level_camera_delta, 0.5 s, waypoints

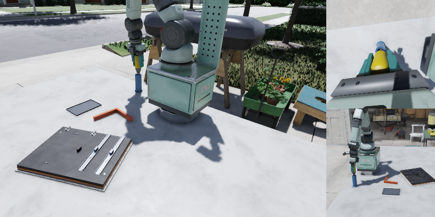R -133 357 1173, 7 99 10, 83 0 -55, 38. Camera 527, 1 48 88, 100 -3 0

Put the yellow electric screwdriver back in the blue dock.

R499510500501500500492
